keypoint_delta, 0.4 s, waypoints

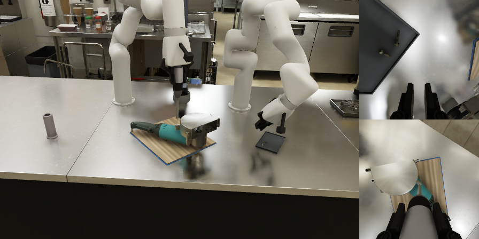R 4 356 980, 9 98 -16, -89 1 -45, 38. L 377 591 1047, -47 84 28, -88 -43 -19, 15. Camera 674, 1 48 88, 100 -3 0

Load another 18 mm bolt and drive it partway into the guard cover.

R500499500466500483533499517 L493494491544531478540509504
